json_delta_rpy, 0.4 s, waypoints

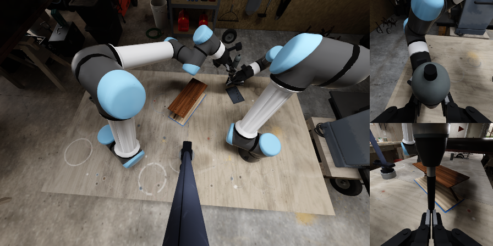R 491 -262 155, -39 83 -40, 91 43 0, 2. L 478 -230 302, 12 -72 -68, -99 -16 -1, 31. Camera -103 4 839, 37 3 -93, 7 -100 0

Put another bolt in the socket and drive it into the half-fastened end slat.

{"right": {"position": {"x": 0.0, "y": 0.0, "z": 0.1}, "rotation": {"roll": 0.1, "pitch": 0.0, "yaw": -0.1}, "grip": 0.20}, "left": {"position": {"x": -0.2, "y": -0.1, "z": 0.4}, "rotation": {"roll": -0.1, "pitch": 0.0, "yaw": 0.0}, "grip": 0.12}}
